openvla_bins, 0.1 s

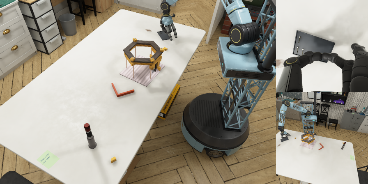R 266 -551 2020, 11 66 74, 55 59 -60, 0, tips 0 -13 158, 30 100 174, 0 9 160, -30 106 171. Base. Camera 1154, 0 -68 -73

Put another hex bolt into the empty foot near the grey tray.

127 130 122 131 145 135 0 128 128 128 128 128 128 128 128 128 128 128 128 128 128 128
